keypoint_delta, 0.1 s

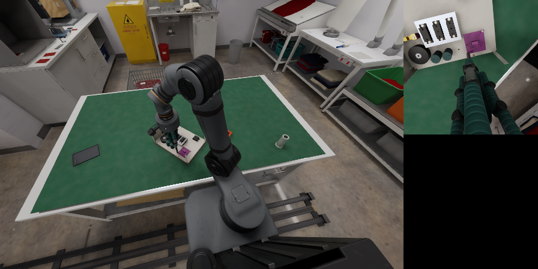R -150 611 411, 1 100 -1, 100 -1 -6, 30. Base. Camera 766, 0 80 60, 100 0 0

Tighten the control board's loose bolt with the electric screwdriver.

R500500500529500498471500502
